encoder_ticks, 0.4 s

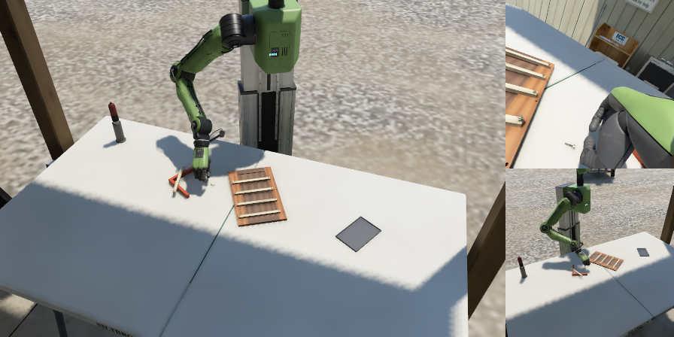R joints -37 39 114 -35 57, 325 -328 32, 16 10 -98, 94 -33 12, 2, tips 17 35 106, 18 59 108, 6 43 74, -10 40 66. Torso joints 764. Base. Camera 1632 -344 1197, -75 12 -65, 16 99 -1
1625,2489,3346,1646,2701,2,17,35,106,18,59,108,6,43,74,-10,40,66,764,0,0,2048

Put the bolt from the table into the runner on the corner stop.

1631,2470,3335,1632,2722,2,17,35,106,18,59,107,6,43,74,-10,40,66,764,0,0,2048
